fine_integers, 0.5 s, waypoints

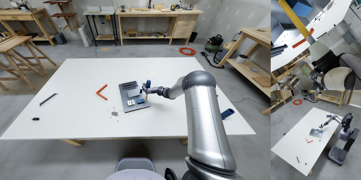R 613 -79 922, 92 39 -9, -40 90 -18, 0, tips 14 55 98, 17 60 105, 4 32 101, -11 47 102. Base. Head 0 50. Camera 129 -2 1434, 65 0 -76, 0 -100 0
61278,-7892,92193,-4828,15918,1661,0,1395,5489,9850,1747,6023,10467,420,3180,10134,-1054,4735,10206,0,0,0,-11,8655

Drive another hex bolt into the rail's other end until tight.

61288,-7868,91914,-4831,15958,1661,0,1534,6868,9000,1668,5248,10288,419,2853,9932,-1057,4692,10215,2,-8,-1,-4,8655
